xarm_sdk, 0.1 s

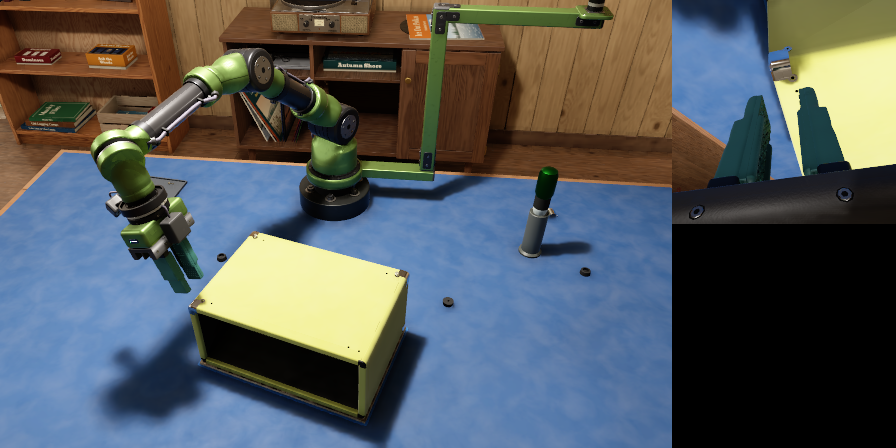R 517 -162 201, 8 31 -95, -96 28 1, 24. Camera 1140 166 814, -78 -11 -61, -13 99 -1
arm.set_servo_cartesian([516.6, -161.6, 200.9, 179.6, 18.8, -106.3])
arm.set_gripper_position(218)

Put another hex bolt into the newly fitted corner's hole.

arm.set_servo_cartesian([500.8, -171.7, 200.3, 178.6, 17.7, -112.5])
